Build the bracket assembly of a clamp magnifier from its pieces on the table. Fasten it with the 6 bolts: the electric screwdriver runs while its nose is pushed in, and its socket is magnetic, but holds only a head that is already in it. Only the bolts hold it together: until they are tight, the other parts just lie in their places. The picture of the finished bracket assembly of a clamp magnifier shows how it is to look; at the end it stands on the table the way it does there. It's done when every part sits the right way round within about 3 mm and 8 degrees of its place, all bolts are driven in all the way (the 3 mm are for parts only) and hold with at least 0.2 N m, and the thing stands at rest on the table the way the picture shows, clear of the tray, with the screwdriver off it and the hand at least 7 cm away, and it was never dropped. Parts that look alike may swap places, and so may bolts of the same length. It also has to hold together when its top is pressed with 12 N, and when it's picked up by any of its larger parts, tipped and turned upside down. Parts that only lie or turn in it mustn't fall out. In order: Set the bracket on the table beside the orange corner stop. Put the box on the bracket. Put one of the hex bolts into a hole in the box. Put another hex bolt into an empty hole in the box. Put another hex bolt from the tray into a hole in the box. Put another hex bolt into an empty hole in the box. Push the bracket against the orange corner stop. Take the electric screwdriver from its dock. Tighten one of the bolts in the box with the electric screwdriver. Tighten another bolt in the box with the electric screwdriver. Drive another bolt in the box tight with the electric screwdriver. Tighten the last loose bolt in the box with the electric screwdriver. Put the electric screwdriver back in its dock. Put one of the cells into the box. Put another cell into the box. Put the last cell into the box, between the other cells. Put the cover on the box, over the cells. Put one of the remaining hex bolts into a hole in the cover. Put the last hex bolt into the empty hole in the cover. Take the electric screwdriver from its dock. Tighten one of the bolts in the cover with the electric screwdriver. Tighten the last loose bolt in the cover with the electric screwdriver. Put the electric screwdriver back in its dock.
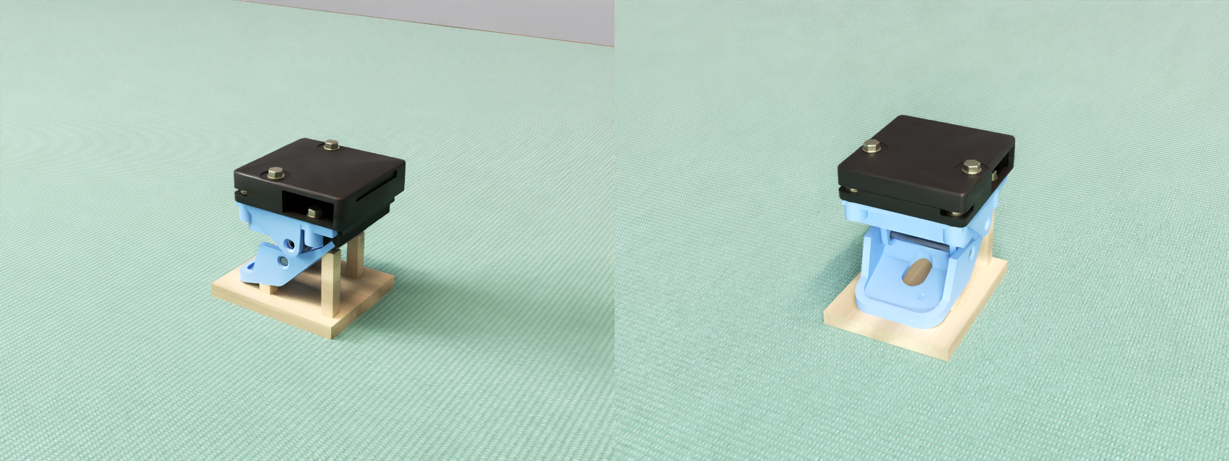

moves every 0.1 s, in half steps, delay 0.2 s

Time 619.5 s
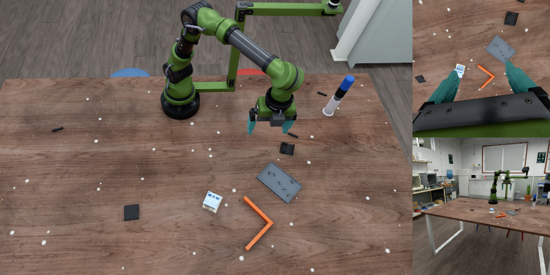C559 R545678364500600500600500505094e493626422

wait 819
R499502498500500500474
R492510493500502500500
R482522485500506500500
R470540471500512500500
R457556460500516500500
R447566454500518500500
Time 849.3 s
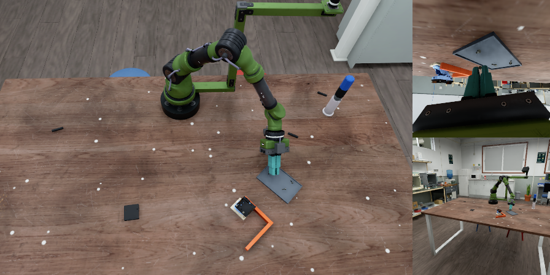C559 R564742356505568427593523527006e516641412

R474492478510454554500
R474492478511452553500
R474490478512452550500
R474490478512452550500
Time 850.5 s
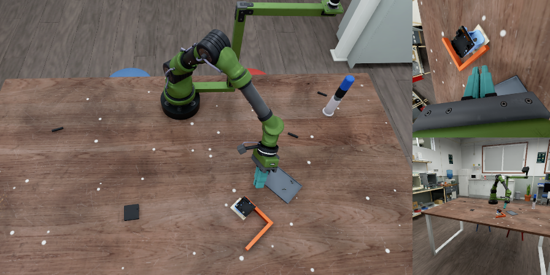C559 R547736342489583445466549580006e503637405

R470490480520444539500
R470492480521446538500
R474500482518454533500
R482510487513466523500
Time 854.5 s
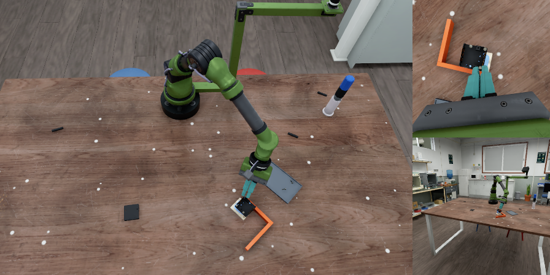C559 R536736334480587456409500541006e498640398

R500506500500498500500
R500506500
R500504500
R500504500
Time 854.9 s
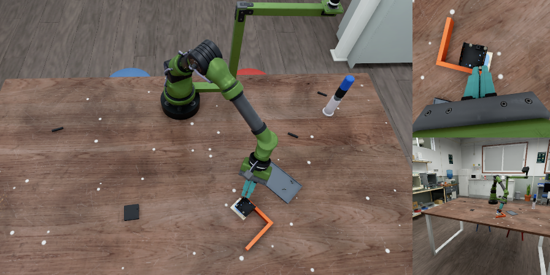C559 R536737334480587456408500540006e498640398

R500504500
R500506500
R500504500502500499500
R500500500503500498500
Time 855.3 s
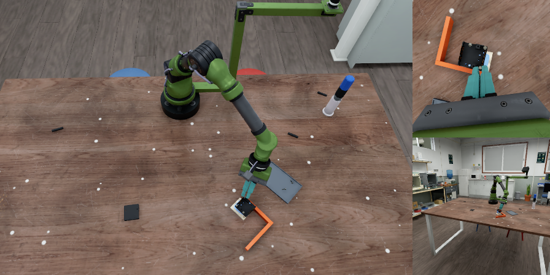C559 R536738334481587456408500540006e498640398

R500498500503500501500
R500500500501500506500
R500502500498500505500
R500500500495500503500
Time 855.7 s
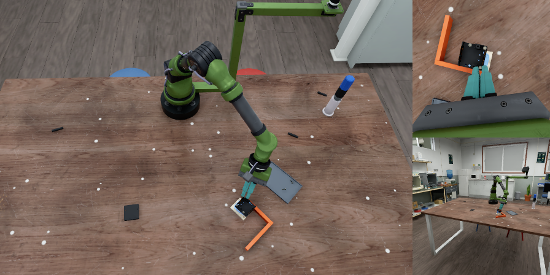C559 R536738334479588457408498540006e499641397

R499500498493500499500
R501500497494500497500
R502500499497500495500
R503498501499500494500
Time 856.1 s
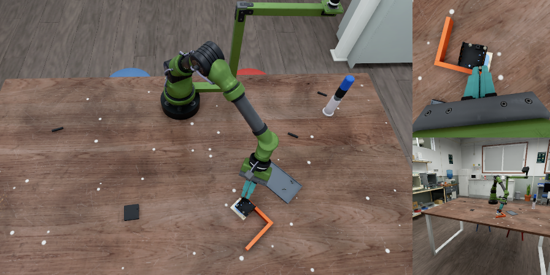C559 R536738334479586454408499540006e500641398

R501500502502500495500
R500500500505500497500
R500500500507500501500
R499500503506500503500
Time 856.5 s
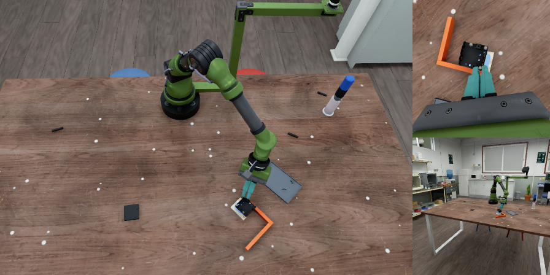C559 R536738334482587454408503540006e499640399

R501500502502500503500
R500502500497500502500
R499502498
R499500498498500501500
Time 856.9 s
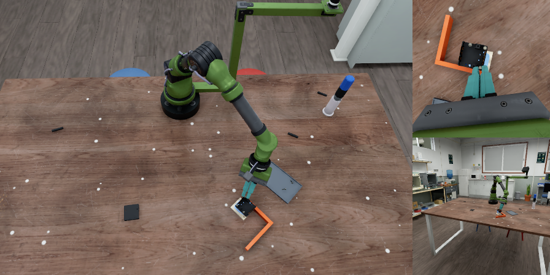C559 R536738334481588456408500540006e498640398

hold
R500500500
hold
hold
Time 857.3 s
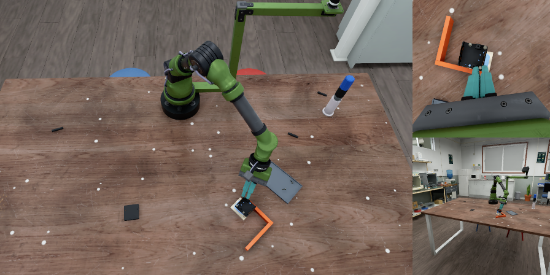C559 R536738334480587455408500540006e499640398

hold
hold
hold
hold
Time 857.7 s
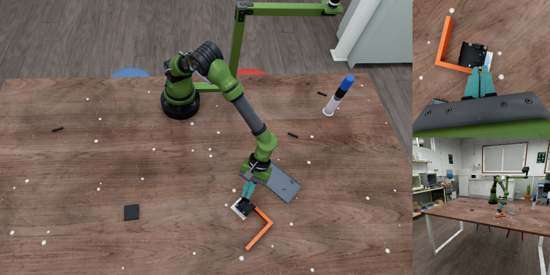C559 R536738334480587455408500540006e499640398

hold
hold
hold
hold
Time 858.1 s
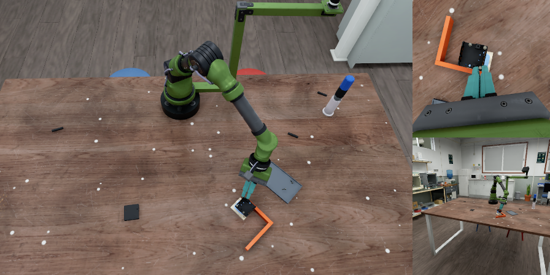C559 R536738334480587455408500540006e499640398

hold
hold
hold
hold
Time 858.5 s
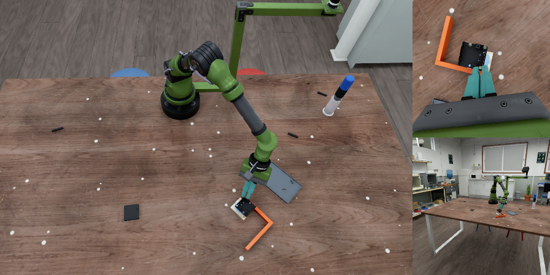C559 R536738334480587455408500540006e499640398

hold
hold
hold
hold
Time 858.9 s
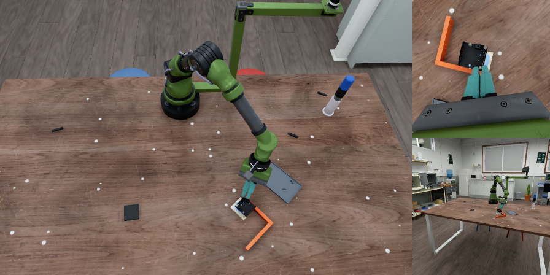C559 R536738334480587455408500540006e499640398

hold
hold
hold
hold
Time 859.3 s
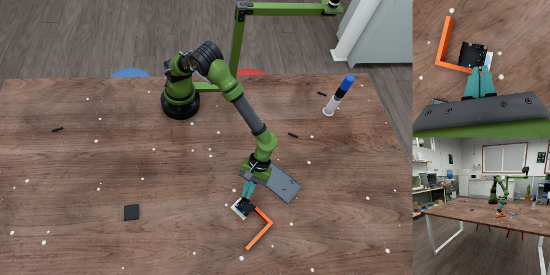C559 R536738334480587455408500540006e499640398

hold
hold
hold
hold
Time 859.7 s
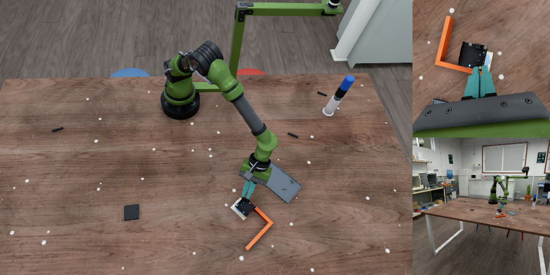C559 R536738334480587455408500540006e499640398

hold
hold
hold
hold
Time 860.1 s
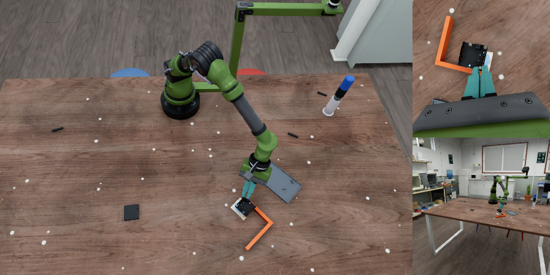C559 R536738334480587455408500540006e499640398

hold
hold
hold
hold
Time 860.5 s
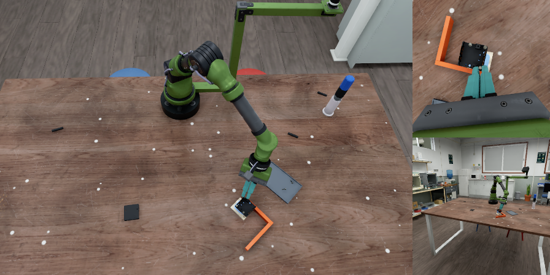C559 R536738334480587455408500540006e499640398

hold
hold
hold
hold
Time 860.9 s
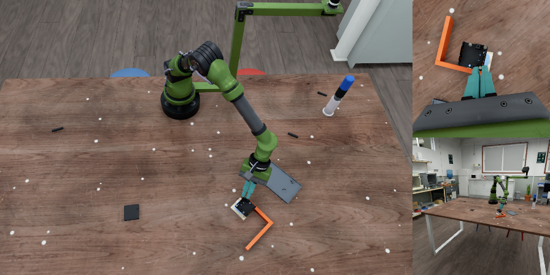C559 R536738334480587455408500540006e499640398

hold
hold
hold
hold
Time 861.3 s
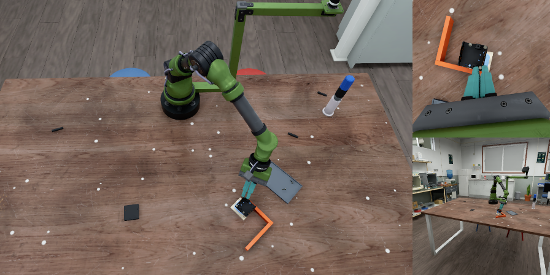C559 R536738334480587455408500540006e499640398

hold
hold
hold
hold
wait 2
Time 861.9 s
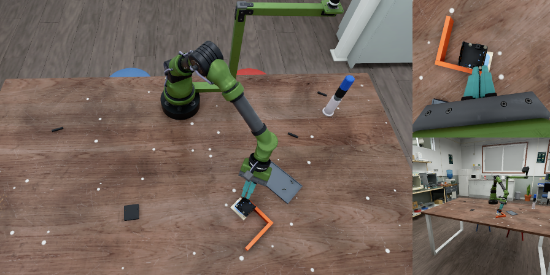C559 R536738334480587455408500540006e499640398

hold
hold
hold
hold
hold
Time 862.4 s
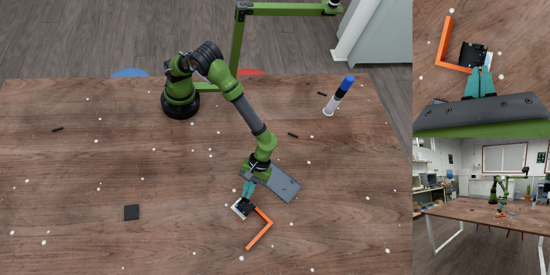C559 R536738334480587455408500540006e499640398

hold
hold
hold
hold
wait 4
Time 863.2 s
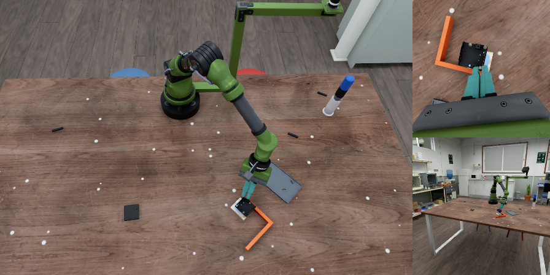C559 R536738334480587455408500540006e499640398

hold
hold
hold
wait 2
R500500500500500500504
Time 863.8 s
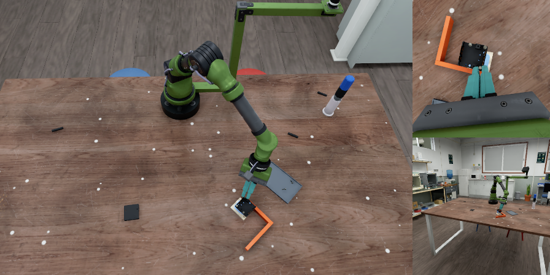C559 R536738334480587455408500540006e499640398

hold
hold
R500496500
R500492500
R500480500
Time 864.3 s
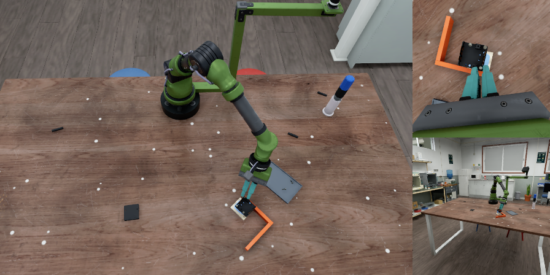C559 R536738334480587455408500540010e499640398

R500470500500502500504
R505468504493510499500
R509476509483522498500
R516492512471536498500
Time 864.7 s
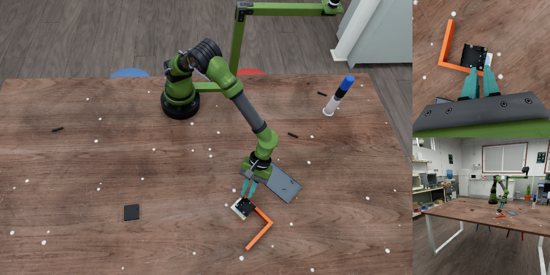C559 R536734334480587455408500540014e498639399

R522504515463546495500
R528512517457548492500e563530511
R528512517455550489500
R525512516452548483500
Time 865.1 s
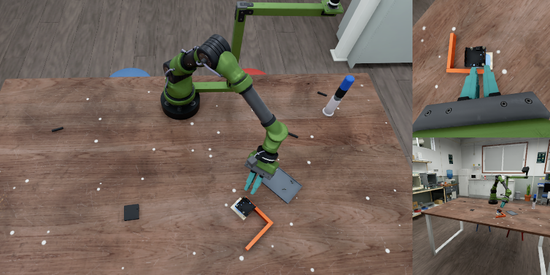C559 R539732337470578445421512560014e506640403

R523510517452544479500
R525508516454542475500
R526508518456540470500
R524508519459538463500
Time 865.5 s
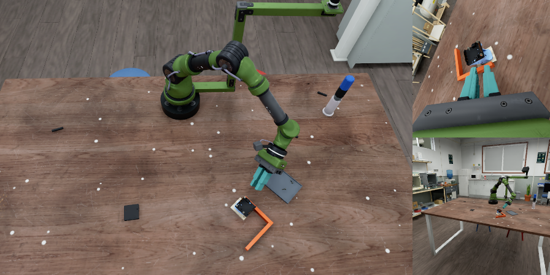C559 R545734340456561434449544574014e519647406

R522506520461538460500
R521504518464536456500e512516498
R522504520468534454500e500510488
R520504519472536449500
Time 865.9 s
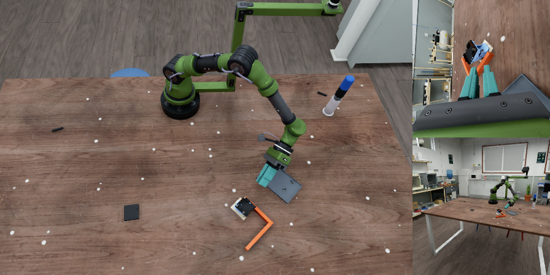C559 R550736344450552430486575565014e527653409

R521506521476536445500
R518504520480536443500
R516504521482536443500
R515504519487538443500
